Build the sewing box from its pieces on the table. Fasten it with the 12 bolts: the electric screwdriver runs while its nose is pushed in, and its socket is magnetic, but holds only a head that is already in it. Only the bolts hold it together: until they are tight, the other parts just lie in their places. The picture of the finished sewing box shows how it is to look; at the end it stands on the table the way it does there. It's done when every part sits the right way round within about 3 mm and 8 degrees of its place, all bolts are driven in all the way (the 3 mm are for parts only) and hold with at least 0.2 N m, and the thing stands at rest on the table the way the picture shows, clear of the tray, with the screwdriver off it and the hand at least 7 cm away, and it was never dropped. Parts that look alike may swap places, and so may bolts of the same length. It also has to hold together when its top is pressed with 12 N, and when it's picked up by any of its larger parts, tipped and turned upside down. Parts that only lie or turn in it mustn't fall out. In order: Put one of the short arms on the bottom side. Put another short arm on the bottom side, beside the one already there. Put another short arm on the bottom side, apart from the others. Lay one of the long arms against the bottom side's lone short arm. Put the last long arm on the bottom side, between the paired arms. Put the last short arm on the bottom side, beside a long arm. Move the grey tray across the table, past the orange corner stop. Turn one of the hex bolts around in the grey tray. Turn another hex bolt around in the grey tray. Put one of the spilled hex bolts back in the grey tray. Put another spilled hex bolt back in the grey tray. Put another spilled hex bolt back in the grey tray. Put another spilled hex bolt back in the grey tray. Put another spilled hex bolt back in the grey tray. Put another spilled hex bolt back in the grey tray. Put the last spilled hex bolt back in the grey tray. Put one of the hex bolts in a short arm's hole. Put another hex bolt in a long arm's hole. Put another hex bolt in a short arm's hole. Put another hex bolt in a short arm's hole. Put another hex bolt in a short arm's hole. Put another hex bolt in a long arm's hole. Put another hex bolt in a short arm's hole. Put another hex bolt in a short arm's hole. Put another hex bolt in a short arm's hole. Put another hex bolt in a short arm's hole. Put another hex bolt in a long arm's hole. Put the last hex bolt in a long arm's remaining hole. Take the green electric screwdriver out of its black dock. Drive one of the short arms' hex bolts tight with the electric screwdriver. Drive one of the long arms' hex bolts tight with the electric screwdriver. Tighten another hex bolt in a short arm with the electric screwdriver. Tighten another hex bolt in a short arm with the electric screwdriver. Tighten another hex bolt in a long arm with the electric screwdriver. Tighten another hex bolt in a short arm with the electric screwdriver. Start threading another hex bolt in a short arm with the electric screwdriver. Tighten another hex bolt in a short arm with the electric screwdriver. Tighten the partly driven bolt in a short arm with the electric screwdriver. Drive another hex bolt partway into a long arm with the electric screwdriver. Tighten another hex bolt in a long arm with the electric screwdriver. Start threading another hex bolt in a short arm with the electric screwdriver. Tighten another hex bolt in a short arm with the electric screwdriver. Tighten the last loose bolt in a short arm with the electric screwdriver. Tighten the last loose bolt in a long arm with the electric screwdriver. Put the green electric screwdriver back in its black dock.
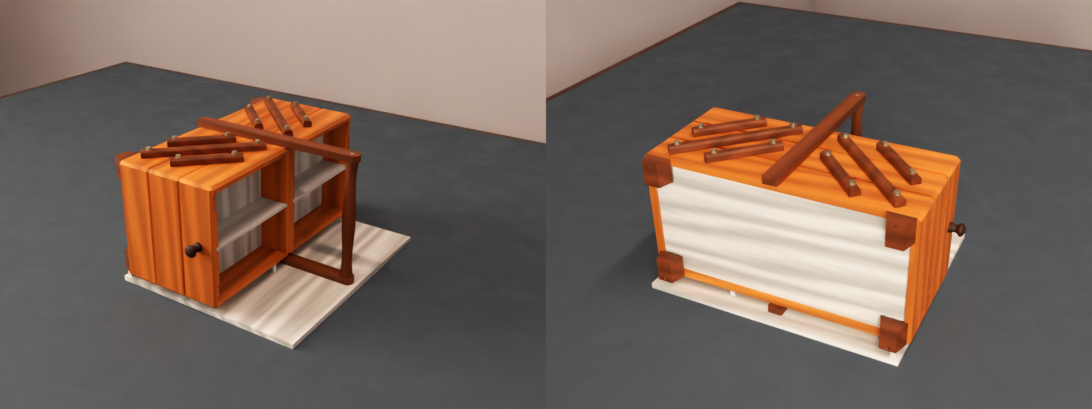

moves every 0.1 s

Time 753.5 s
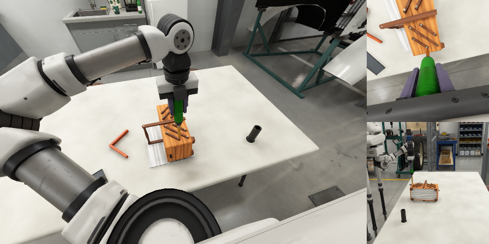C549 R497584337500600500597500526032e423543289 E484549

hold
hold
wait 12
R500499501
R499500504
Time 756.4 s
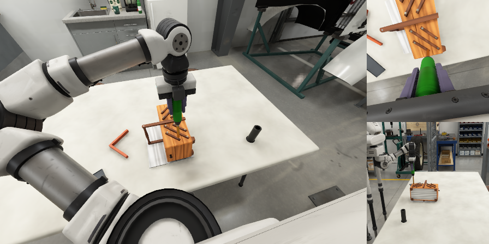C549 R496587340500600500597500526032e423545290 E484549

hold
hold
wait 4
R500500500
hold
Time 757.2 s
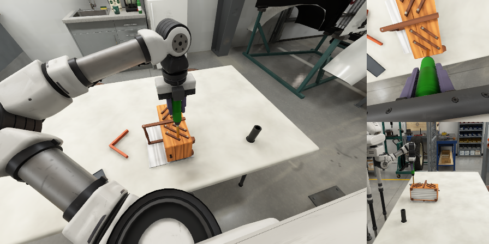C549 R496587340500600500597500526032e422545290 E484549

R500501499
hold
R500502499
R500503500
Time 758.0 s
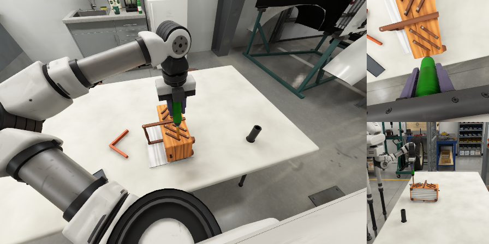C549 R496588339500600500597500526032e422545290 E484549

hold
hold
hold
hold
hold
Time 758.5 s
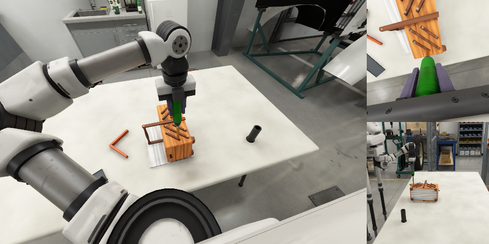C549 R496588339500600500597500526032e422545290 E484549

hold
hold
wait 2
R500503500
R500504500
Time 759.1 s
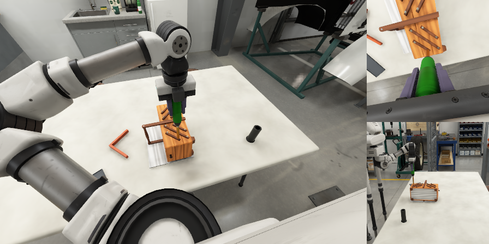C549 R496588339500600500597500526032e422545290 E484549

R500504501
R500504501
hold
hold
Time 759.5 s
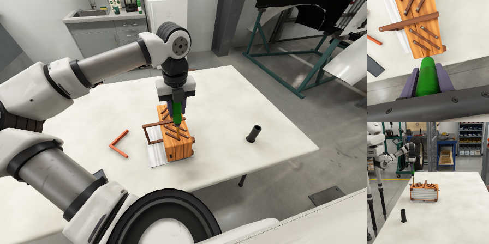C549 R496588340500600499597500526032e422545290 E484549

hold
hold
hold
hold
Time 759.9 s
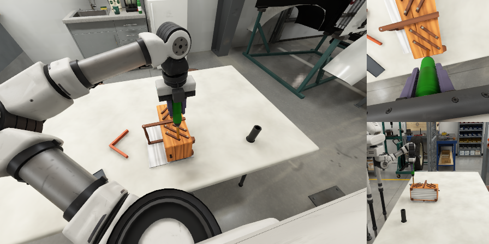C549 R496588340500600500597500526032e422545290 E484549

hold
hold
hold
hold
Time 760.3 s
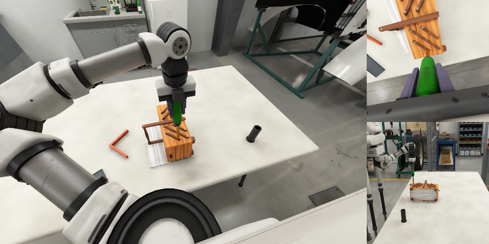C549 R496589340500600500597500526032e422546290 E484549

hold
hold
hold
hold
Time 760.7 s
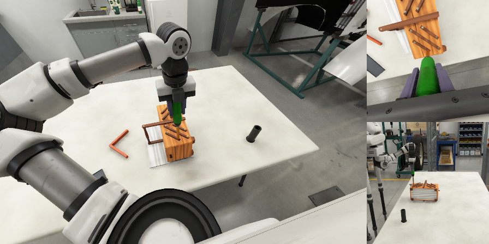C549 R496589340500600500597500526032e422546290 E484549

hold
hold
hold
R500504500
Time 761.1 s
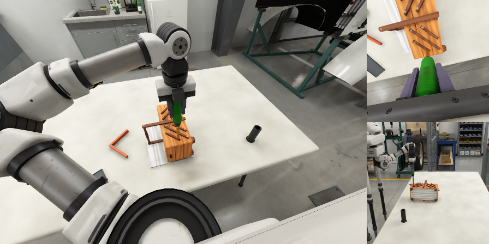C549 R496589340500600500597500526032e422546290 E484549

hold
R500504501
R500504501
hold
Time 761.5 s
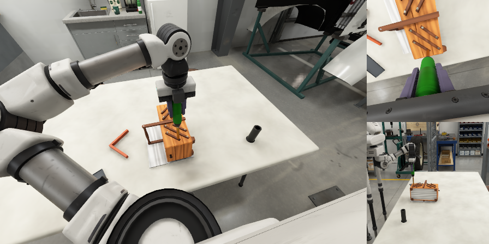C549 R496589340500600500597500526032e422546290 E484549

R500504500
R500504501
R500505501
hold
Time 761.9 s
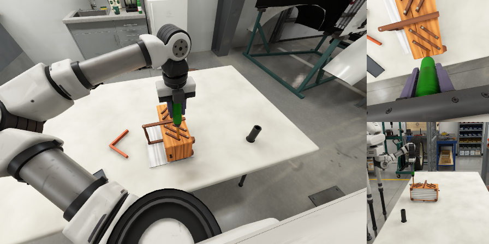C549 R496589340500600500597500526032e422546290 E484549

hold
hold
hold
R500505500
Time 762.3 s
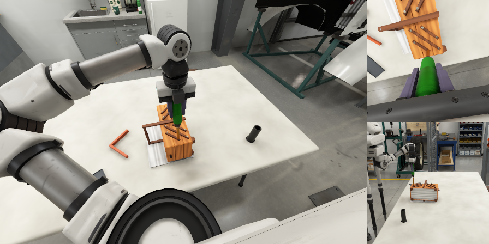C549 R496590340500600499597500526032e422546290 E484549

hold
hold
hold
R500505501
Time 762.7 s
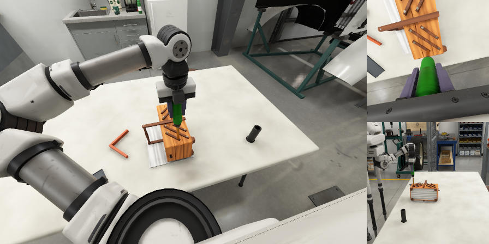C549 R496590339500600500597500526032e422546290 E484549

hold
hold
hold
hold
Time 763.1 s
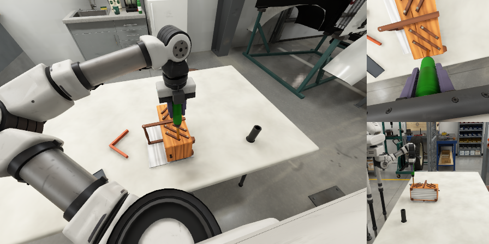C549 R496590340500600500597500526032e422546290 E484549

R500505501
hold
hold
hold
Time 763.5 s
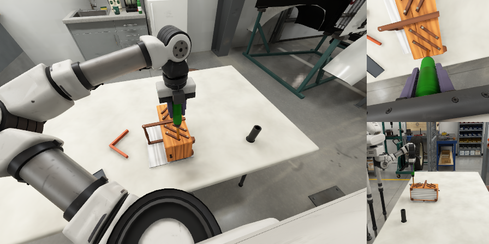C549 R496590340500600500596500526032e422546290 E484549

hold
hold
hold
R500506501
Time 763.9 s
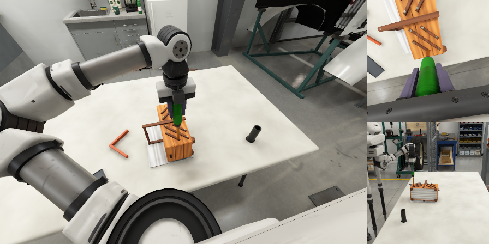C549 R496590340500600500597500526032e422546290 E484549

hold
R500505501
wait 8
Re511453475
hold
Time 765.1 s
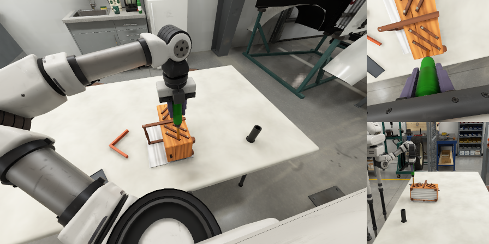C549 R496590340501600499597500526032e424540287 E484549

R500503500
R501500500e498506503
R500496501e495513507
R500490500e495517509
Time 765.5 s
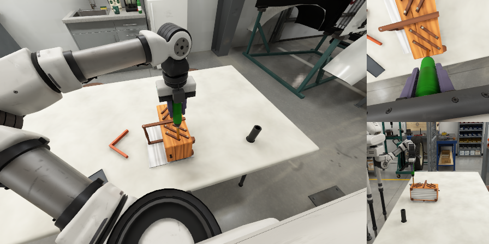C549 R496589339500600500597500526032e424536285 E484549

R500488500e496515508
R499487500e497511506
R495490502
R491494504
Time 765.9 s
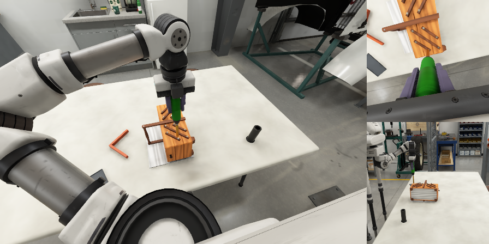C549 R495585340500600500597500526032e423541287 E484549

R485496506
R480497508
R479499509
R482500508
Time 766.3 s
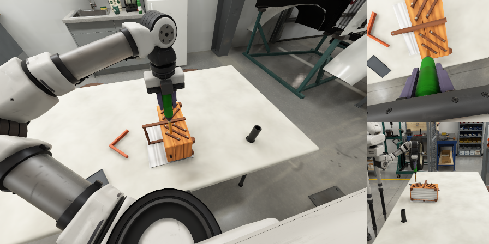C549 R487584343501600500597499526032e421543285 E484549

R487501505
R492501503
R496501502
hold
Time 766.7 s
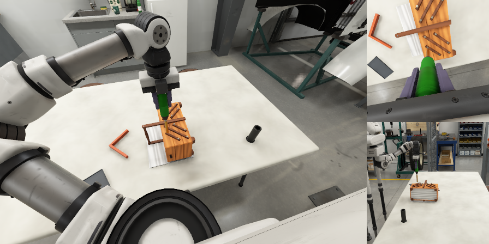C549 R484585344500600500597500526032e420544283 E484549

hold
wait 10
R500499501
R500500503e500504504
R499501505
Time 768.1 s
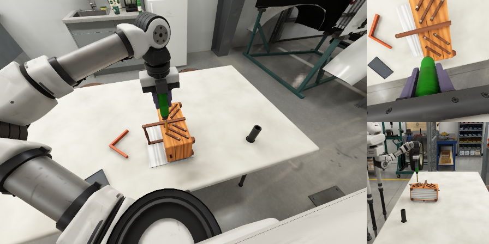C549 R484585345500600500597500526032e420544284 E484549

R499502505
R499503504
R500503502
R500503500
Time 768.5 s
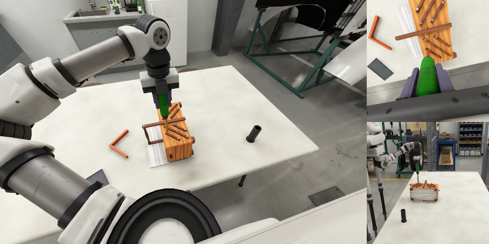C549 R484587347500600500597500526032e420546285 E484549

R500503499
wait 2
R500501500
R500502500
R500503500
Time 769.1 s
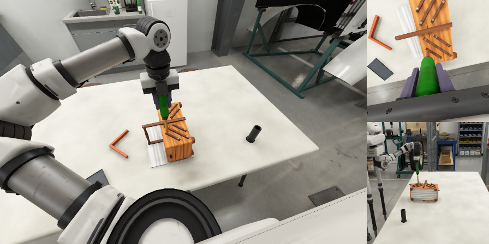C549 R484587347500600500597500526032e420546285 E484549

R500504500
hold
hold
hold
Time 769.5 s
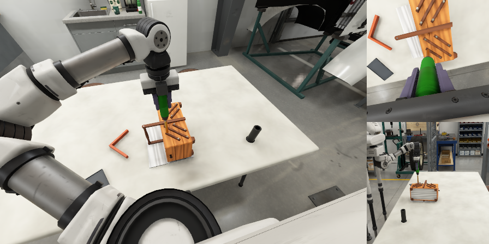C549 R484588347500600500597500526032e420546285 E484549

R500503500
hold
hold
hold
R501503500
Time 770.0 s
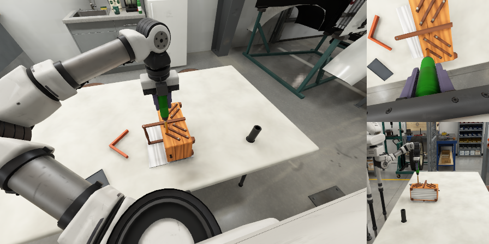C549 R484588347500600500597500526032e420546285 E484549

R501504500
R501504500
R501504500
hold
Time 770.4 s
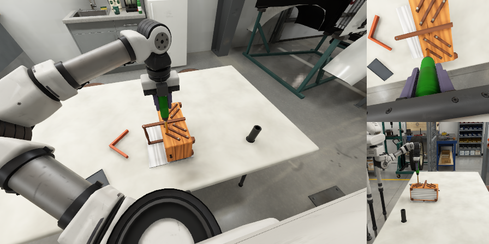C549 R484589347500600500597500526032e420546285 E484549

R501504500
R500504500
R500505500
hold
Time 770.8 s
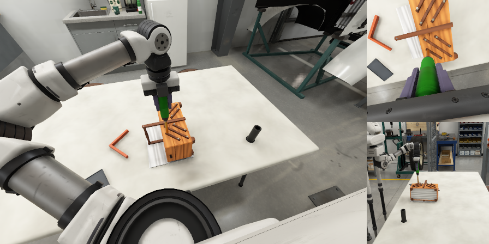C549 R484589347500600500597500526032e419546285 E484549

hold
R501504500
R501505500
hold
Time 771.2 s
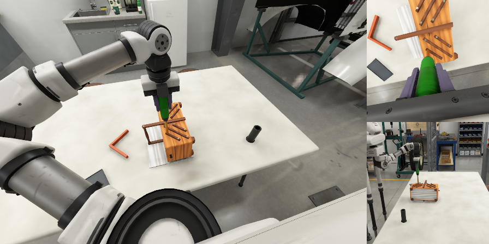C549 R484589347499600500597500526032e420546286 E484549

hold
hold
R500505500
hold
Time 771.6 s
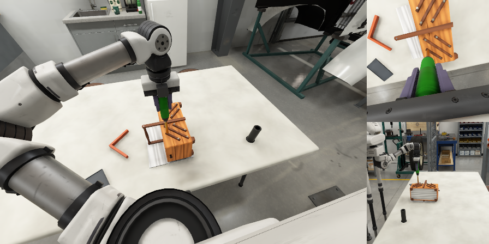C549 R484589347499600500597500526032e419546285 E484549

hold
R501505500
hold
hold
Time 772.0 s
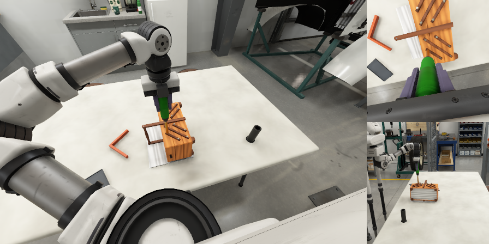C549 R484589347499600500597500526032e419547286 E484549

R500505500
hold
hold
R501505500
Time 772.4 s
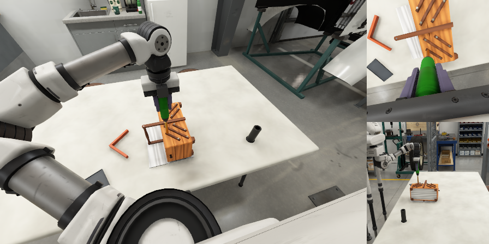C549 R484590347500600500597500526032e419547285 E484549

hold
R501505500
hold
R500505500
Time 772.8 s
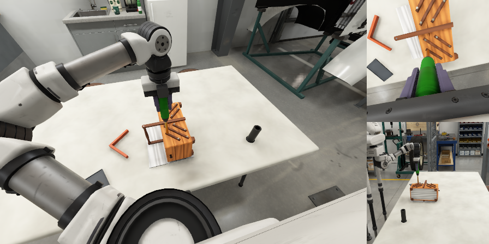C549 R484590347499600500597500526032e419547286 E484549

hold
R500506500
hold
R501505500
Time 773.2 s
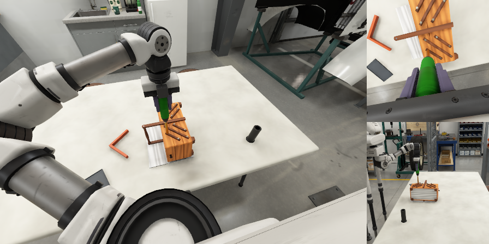C549 R484590347500600500597500526032e419547285 E484549

hold
hold
R500505500
hold
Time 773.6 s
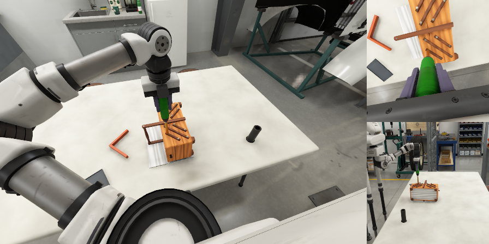C549 R484590347499600500597500526032e419547285 E484549

R500505500
R501506500
hold
R501505500
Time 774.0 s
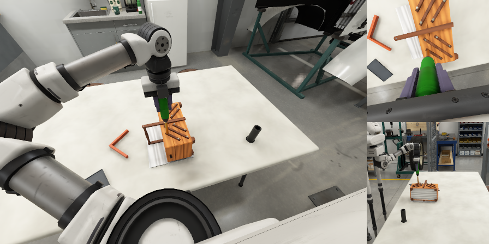C549 R484590347499600500597500526032e419547286 E484549

hold
hold
hold
hold
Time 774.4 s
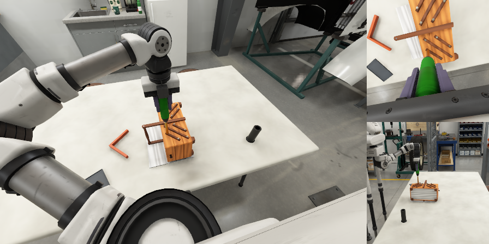C549 R484590347499600500597500526032e419547286 E484549

R501506500
hold
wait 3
Re513453478
hold
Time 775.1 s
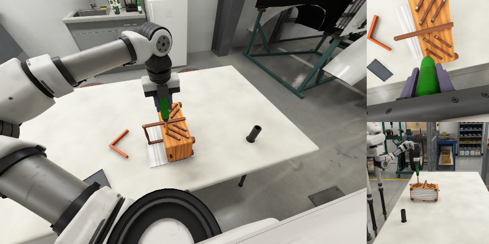C549 R484590347499600500597500526032e421540283 E484549

hold
hold
hold
hold
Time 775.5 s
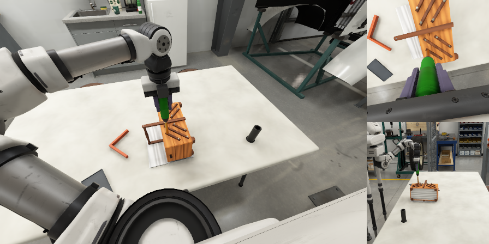C549 R484590347500600500597500526032e423534280 E484549

hold
hold
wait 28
R500505500
R500503500e497507502
